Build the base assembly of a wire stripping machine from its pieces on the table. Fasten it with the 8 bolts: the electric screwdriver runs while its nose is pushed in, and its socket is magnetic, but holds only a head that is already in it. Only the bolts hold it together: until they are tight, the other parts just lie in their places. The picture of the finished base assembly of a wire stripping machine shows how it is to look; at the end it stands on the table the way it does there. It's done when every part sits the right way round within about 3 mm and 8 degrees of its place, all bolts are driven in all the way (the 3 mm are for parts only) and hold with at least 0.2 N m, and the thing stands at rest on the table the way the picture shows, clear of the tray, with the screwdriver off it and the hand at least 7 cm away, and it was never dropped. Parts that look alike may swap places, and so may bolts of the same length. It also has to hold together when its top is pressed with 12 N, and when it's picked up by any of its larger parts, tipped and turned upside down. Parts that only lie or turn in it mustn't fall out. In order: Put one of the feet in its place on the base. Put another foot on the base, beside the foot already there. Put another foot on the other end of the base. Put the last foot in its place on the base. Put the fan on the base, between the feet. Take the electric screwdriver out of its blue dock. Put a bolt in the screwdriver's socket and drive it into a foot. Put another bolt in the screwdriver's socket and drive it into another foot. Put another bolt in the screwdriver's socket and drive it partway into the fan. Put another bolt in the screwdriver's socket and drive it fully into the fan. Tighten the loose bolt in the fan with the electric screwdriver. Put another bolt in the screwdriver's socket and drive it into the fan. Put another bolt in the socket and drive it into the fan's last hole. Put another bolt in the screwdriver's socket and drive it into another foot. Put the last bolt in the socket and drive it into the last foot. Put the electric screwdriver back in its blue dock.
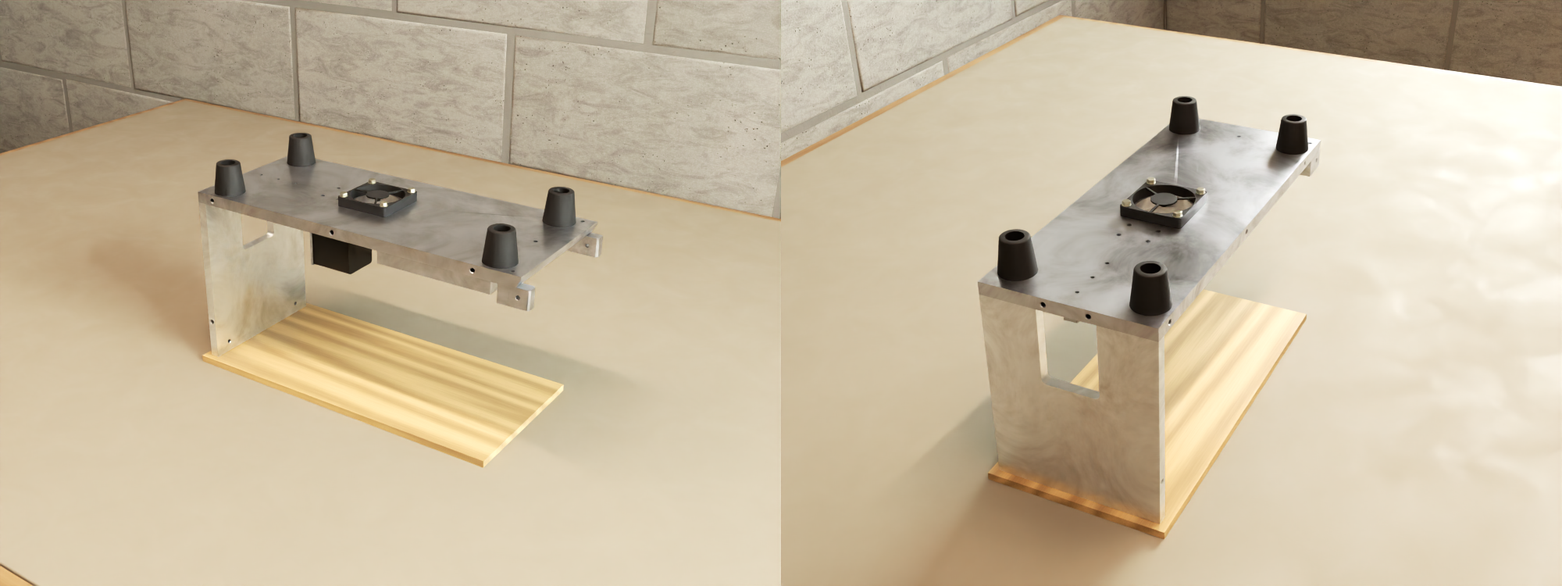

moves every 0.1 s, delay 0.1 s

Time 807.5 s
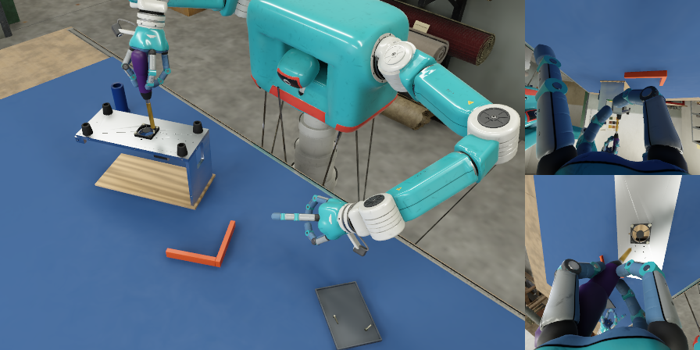C542 R433647494485592463591528531023t500478620i516500618m500515618r480500620e423625578 L528699432444566551484552416008t500511611i590500614m500490611r404500609e616644445

R496500502i480489487m496488493r531490477 L517501475468530509500i504500497
R499500501500501501500i480489487m496488493r531490477 L516502475469532509500e495497498
Ri480489487m496488493r531490477 L516502475470534508500
Ri480489488m496488494r531490478 L516502475472536506500i503500497
Ri480489488m496488494r531490478 L515503475473537505500i503500497
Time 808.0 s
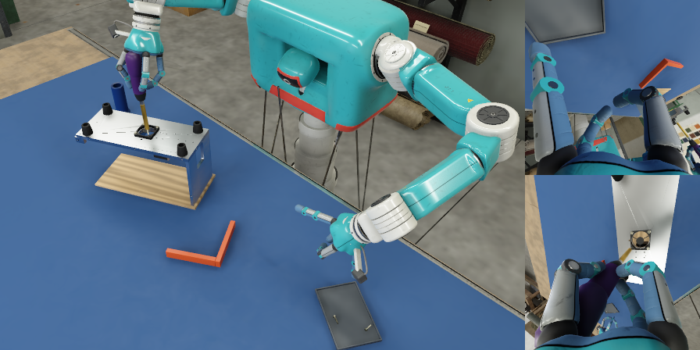C542 R431648494483592464592528529023t500478620i516500618m500515618r480500620e423625579 L537701418460584537428496430008t500511611i593500611m500490611r404500609e613643444

Ri480489488m496488494r531490478 L515504475474538504500i503500497
Ri480489487m496488493r531490477 L516505476476539502500
Ri480489487m496488493r531490477 L515505476478540501500
Ri480489487m496488493r531490477 L515505475480541499500
R501497501i480489488m496488494r531490478 L515506475481541498500
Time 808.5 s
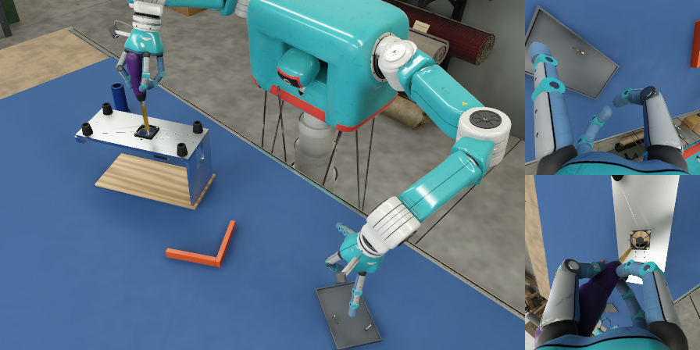C542 R431648494483592464592528529023t500478620i516500618m500515618r480500620e423625579 L545704403478595521403477505008t500511611i593500611m500490611r404500609e608645442

Ri480489488m496488494r531490478 L515507476483542497500
Ri480489488m496488494r531490478 L515509477485541495500
Ri480489487m496488493r531490477 L514512479487538494500
Ri480489487m496488493r531490477 L512513482490532495500
Ri480489487m496488493r531490477 L511512485493525496500
